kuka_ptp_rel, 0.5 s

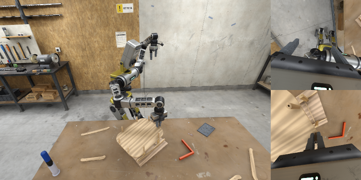R joints 97 48 -89 67 -88 97 53, 542 -355 233, 1 0 -100, 57 82 1, 10. L joints 11 139 39 99 -26 115 -141, 226 256 537, 0 -1 -100, 0 -100 1, 110. Torso joints 383. Base. Camera 765 -1018 944, -45 73 -51, 86 51 -4

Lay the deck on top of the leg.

R: PTP_REL {A1 0.01, A2 -7.27, A3 -2.42, A4 1.12, A5 1.74, A6 -2.46, A7 12.87}
R: GRIP(0.0)
L: PTP_REL {A1 -0.19, A2 0.43, A3 0.19, A4 -0.90, A5 0.15, A6 0.49, A7 -0.22}
SET_torso({t1 -3.6})
